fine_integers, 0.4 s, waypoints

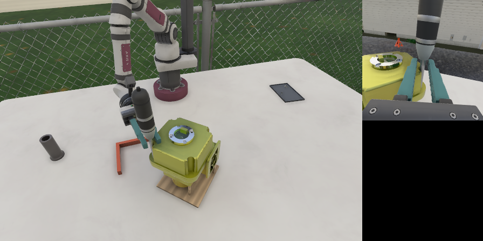R 515 -134 204, 97 23 -4, 23 -97 -1, 22. Camera 866 -125 561, -74 15 -65, 22 97 -4
51457,-13373,20448,-21383,-2435,-20543,2245

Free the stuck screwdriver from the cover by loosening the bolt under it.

51407,-13249,20432,-22218,-812,-21346,2244
